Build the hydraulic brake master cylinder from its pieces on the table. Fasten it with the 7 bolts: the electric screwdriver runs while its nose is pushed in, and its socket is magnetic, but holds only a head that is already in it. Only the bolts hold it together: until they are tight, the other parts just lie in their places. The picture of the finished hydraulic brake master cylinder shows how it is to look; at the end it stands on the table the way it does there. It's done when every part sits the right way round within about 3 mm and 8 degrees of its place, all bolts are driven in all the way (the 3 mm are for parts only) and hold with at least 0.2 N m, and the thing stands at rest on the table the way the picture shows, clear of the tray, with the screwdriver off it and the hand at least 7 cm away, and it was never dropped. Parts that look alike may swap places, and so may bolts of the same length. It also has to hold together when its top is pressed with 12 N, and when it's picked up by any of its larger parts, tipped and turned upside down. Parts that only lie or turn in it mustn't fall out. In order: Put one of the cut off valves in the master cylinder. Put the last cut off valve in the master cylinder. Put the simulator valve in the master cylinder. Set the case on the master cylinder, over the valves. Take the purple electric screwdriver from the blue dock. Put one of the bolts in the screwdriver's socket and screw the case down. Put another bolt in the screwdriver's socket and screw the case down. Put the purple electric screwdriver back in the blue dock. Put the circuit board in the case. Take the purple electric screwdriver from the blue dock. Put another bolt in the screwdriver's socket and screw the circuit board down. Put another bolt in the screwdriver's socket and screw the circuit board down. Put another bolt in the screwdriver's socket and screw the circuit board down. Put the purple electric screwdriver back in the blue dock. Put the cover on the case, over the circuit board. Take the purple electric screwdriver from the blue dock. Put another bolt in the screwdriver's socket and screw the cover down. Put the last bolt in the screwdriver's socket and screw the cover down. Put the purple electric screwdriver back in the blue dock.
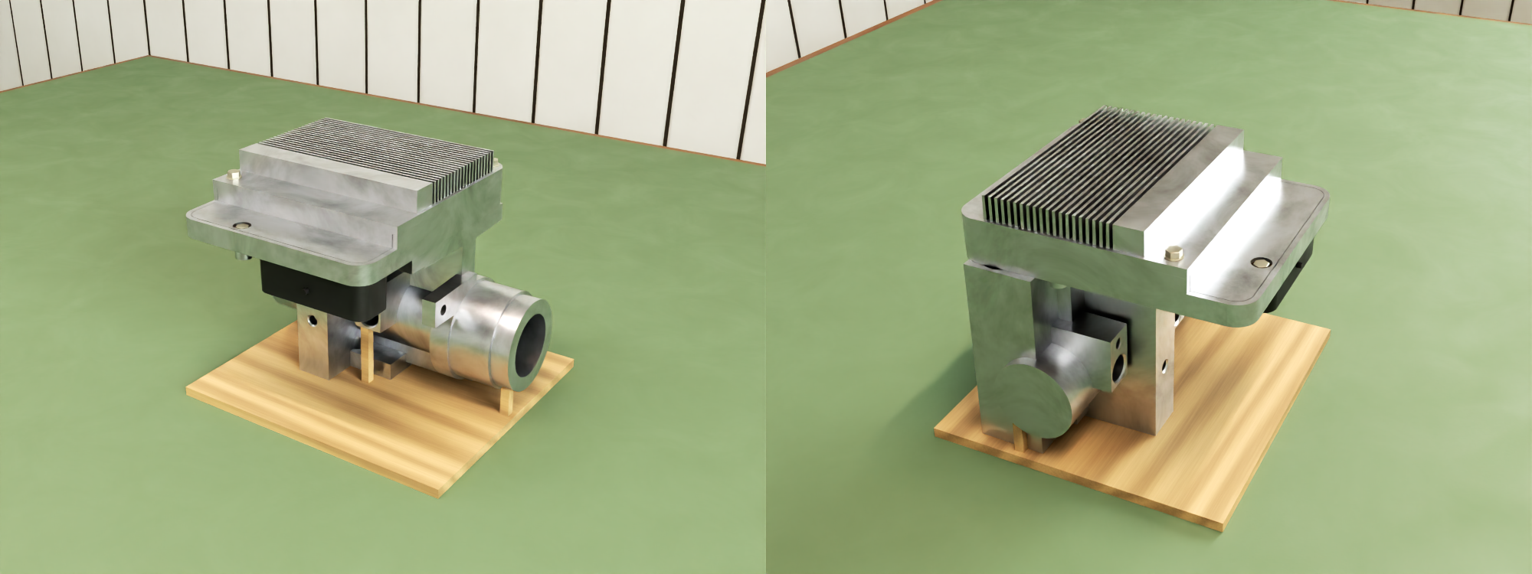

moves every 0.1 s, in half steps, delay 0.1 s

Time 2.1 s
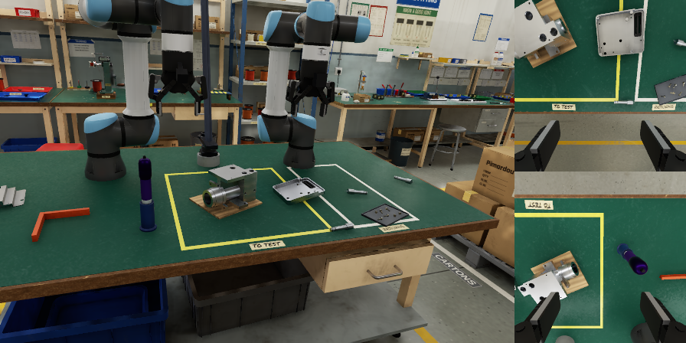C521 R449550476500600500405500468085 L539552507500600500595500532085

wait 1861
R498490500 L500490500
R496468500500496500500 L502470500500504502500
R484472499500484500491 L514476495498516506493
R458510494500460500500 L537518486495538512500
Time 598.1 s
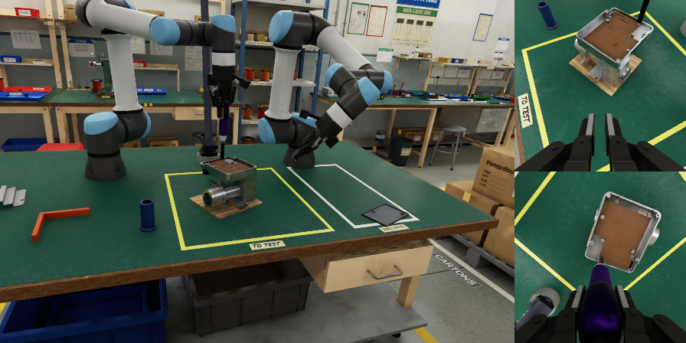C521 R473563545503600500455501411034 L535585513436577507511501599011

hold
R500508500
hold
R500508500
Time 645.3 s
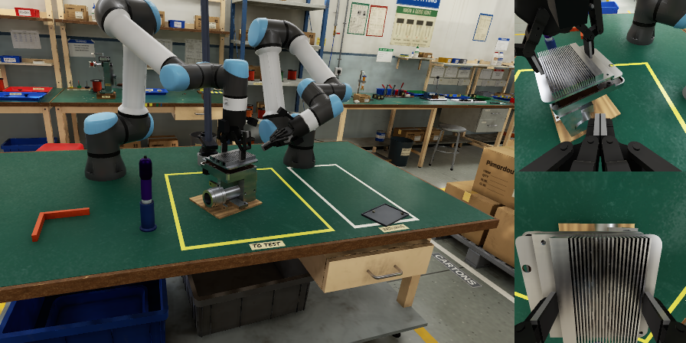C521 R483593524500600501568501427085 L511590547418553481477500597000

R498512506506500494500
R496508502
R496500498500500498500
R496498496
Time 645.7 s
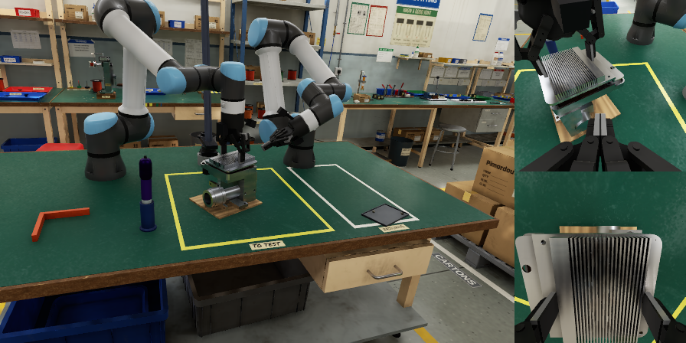C521 R483595524503600504568501427085 L511590547418553481477500597000

R496498496
R498500498498498502500
R498500500496498506500
R498502500494498508500
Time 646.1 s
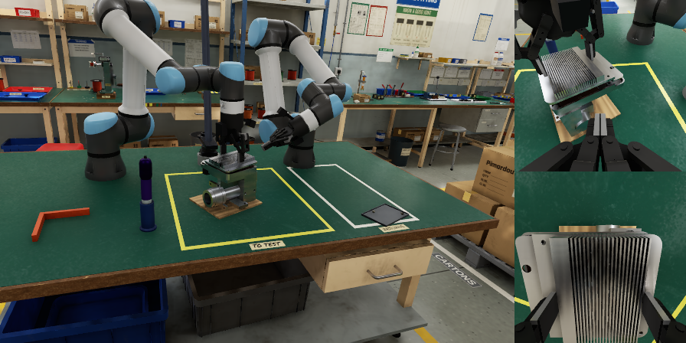C521 R483595524503600503568501427085 L511590547418553481477500597000

R500502498494498508500
R502502498
R502502498
hold
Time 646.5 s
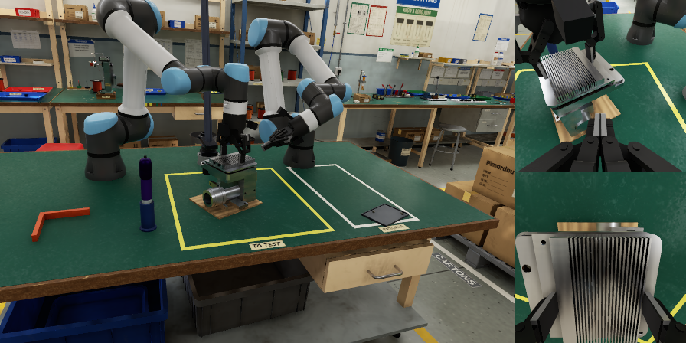C521 R483596524499600500568501427085 L511590547418553481477500597000

hold
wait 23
R500500500
R502502500
R502502502
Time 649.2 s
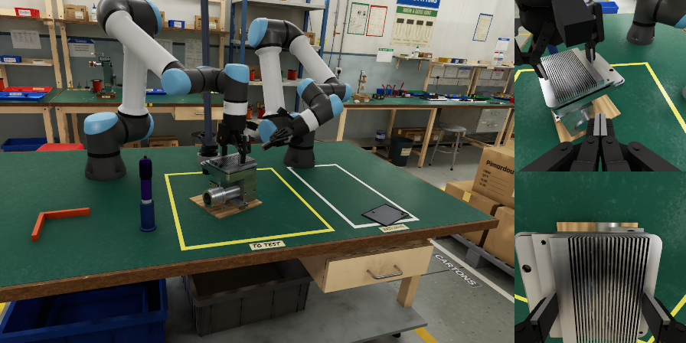C521 R483597524499600500568501427085 L511590547418553481477500597000

R502500502
hold
R500500498
R498500498
R496500498
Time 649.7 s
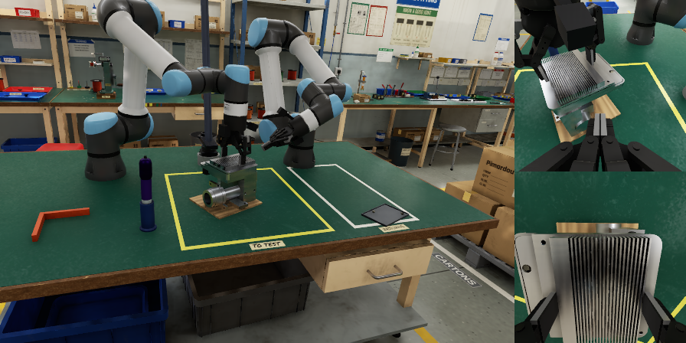C521 R483598524499600500569501427085 L511590547418553481477500597000

R498500500
R498500502
R500502504
R500502504
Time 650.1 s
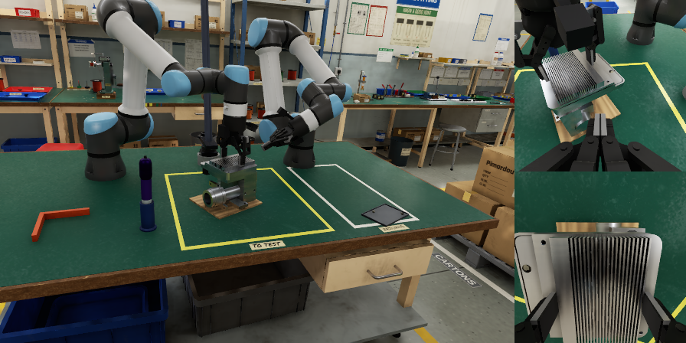C521 R483598524499600500568501427085 L511590547418553481477500597000

hold
R498500502
hold
R498502500
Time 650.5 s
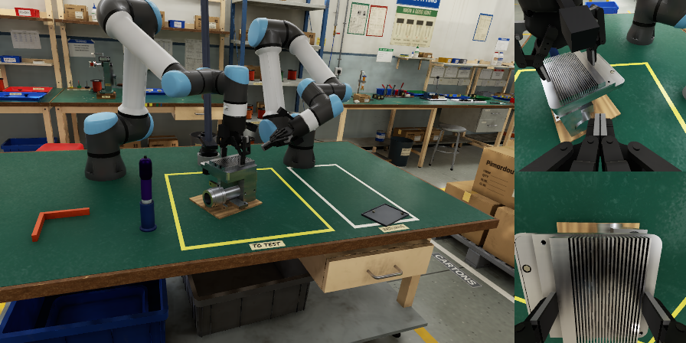C521 R483598525499600500569500427085 L511590547418553481477500597000

hold
hold
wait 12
L496500500
L480502495
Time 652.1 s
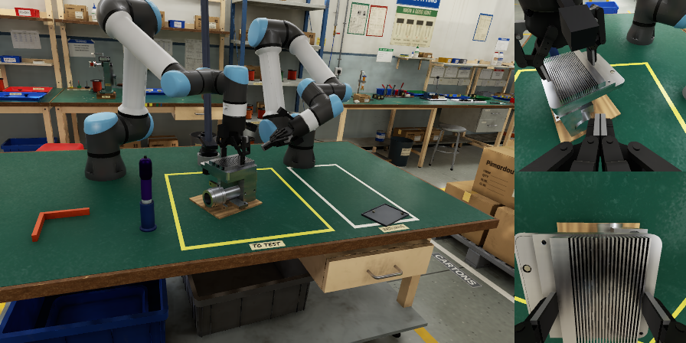C521 R483598525499600500569500427085 L511590547418553481477500597000

L461502488
L447500485
L441500485
L439502485
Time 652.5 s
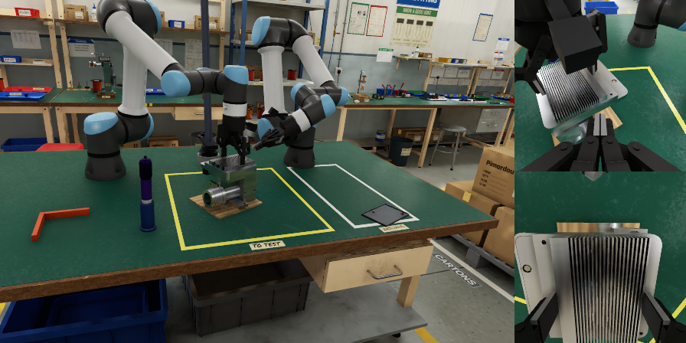C521 R483598525499600500569500427085 L502590544418554481478500597000

L441502485498498500500
L453502488
L466504492
L482508497
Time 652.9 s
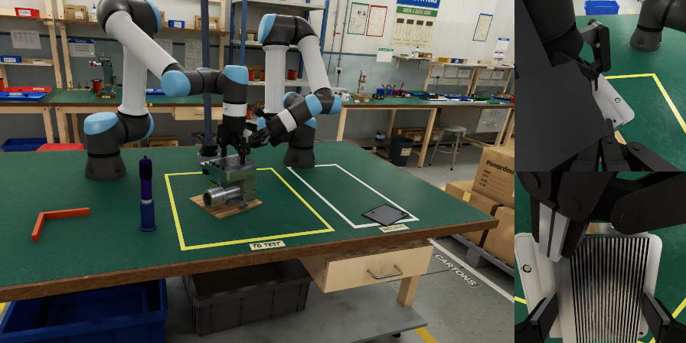C521 R483598525499600500569500427085 L490591541418554481477500597000

L492512500
L498512500
L498512500
hold
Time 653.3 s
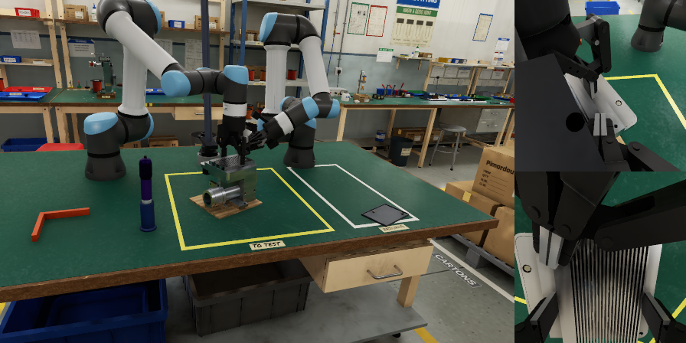C521 R483598525499600500569500427085 L488593541418553480477501597000

hold
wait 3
R498504500500500500514
hold
R500504500500500502500
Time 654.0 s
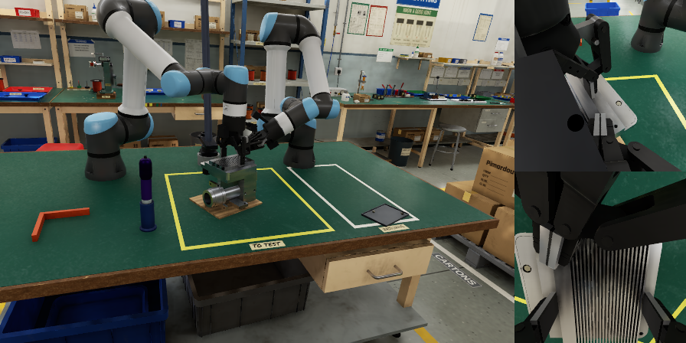C521 R483598525499600500568501427085 L488593541418553480477501597000

R500502500502500504500
R500500502506500506500
R498498502508500506500
R498498500510500508500
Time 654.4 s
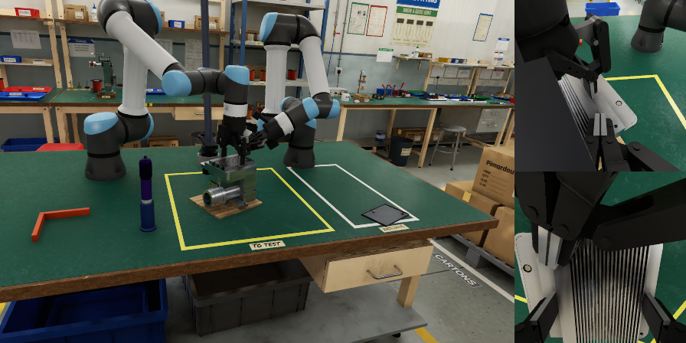C521 R483598525497600501568503427085 L488593541418553480477501597000

R498496500510500508500
R500496500510500508500
R500494498509500510500
R500492498510500508500 L500506502
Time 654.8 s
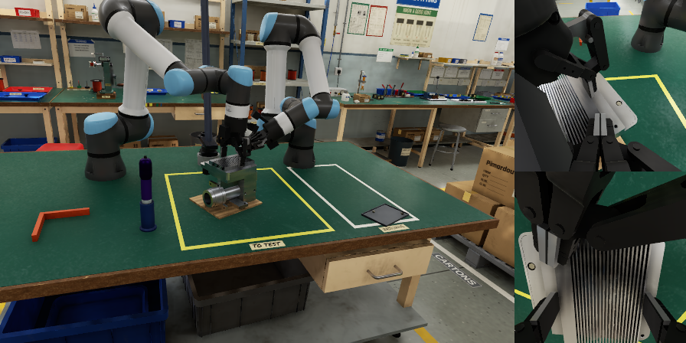C521 R483598525493600506568509427085 L488593541418553480477501597000

R502488498
R502482498500500500500
R502472500492500494500
R500464504489500489500 L500502502
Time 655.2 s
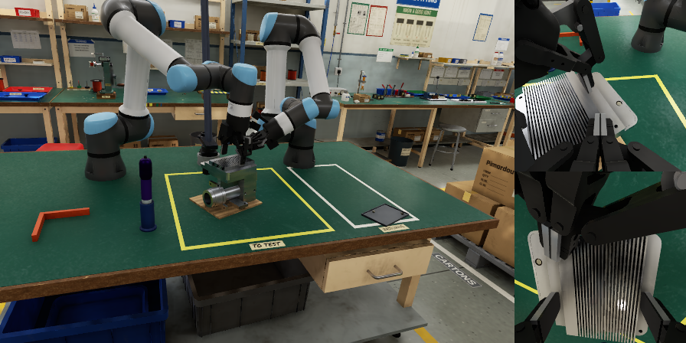C521 R483595524490599509568513428085 L488593541418553480477501597000

R500464504487500487500 L502496502
R498470502489500489500 L506490502
R498484502 L508480502
R500504500502500500500 L498502500500500500500
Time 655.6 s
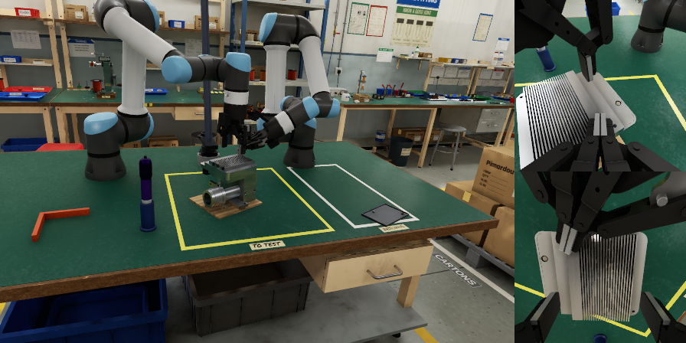C521 R483588525498600500568501427085 L489592541418553480477501597000

R500508500502500502500
hold
hold
hold
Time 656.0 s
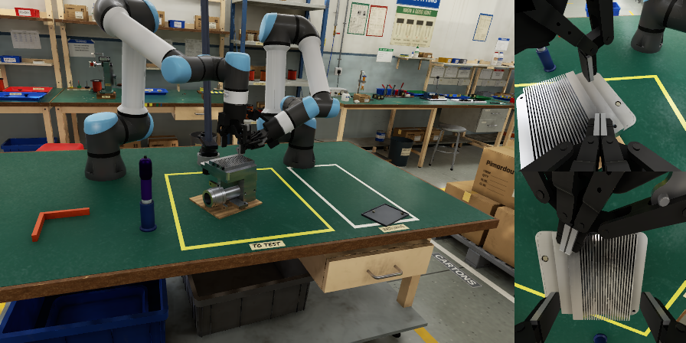C521 R483588525498600501568502427085 L489592541418553480477501597000

hold
R502496500 L502494500
R502490498498500498500 L506484502502500500500
R502488498 L506482502
hold
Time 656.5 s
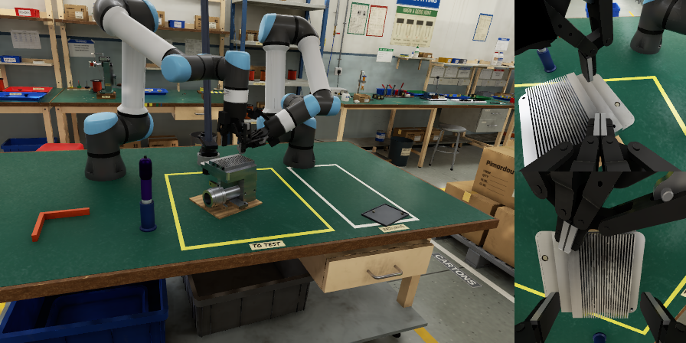C521 R483587525499600500568501427085 L489590541418553480477500597000

L500498500
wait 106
R498498500 L502500500
R494484494500502500500 L522496503
R487468487500508500496 L548492508
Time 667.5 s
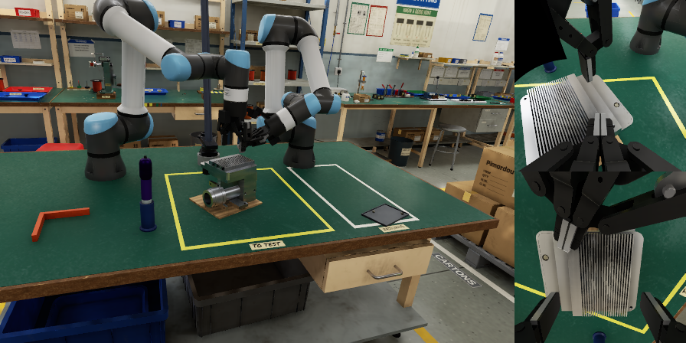C521 R483586525499600500568501427085 L490589541418553480477500597000

R466466468500522500500 L572492512502500498500
R444474451500534500492 L588494510506498496500
R433478441500540500500 L596502503516492493500
R431480438500542500497 L599514491525488487514
